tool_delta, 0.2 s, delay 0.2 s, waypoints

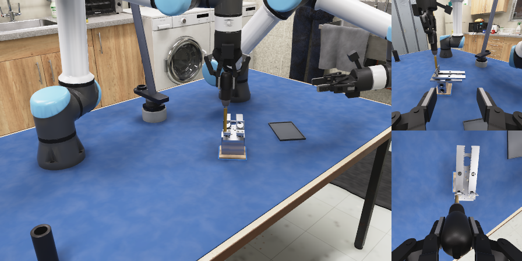R 87 325 1004, 0 100 4, 100 0 -6, 35. L 401 371 1096, -99 14 5, 5 0 100, 60. Camera 592, -1 44 90, 100 1 0

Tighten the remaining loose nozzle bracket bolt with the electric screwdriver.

R500500503500501500465 L500500500500500500500
